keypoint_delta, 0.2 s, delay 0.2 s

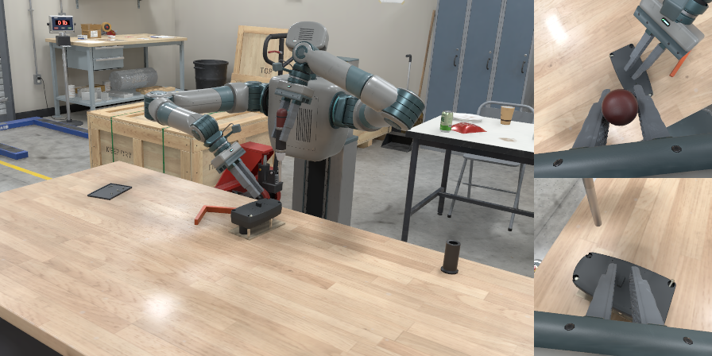R -11 603 1701, 66 73 -18, -37 10 -92, 20. L 54 423 1713, -28 94 -19, -56 0 83, 33. Camera 730, 1 31 95, 100 -3 0

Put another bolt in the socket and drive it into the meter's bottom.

R543454419402562538362562527 L551461411510499484490499514
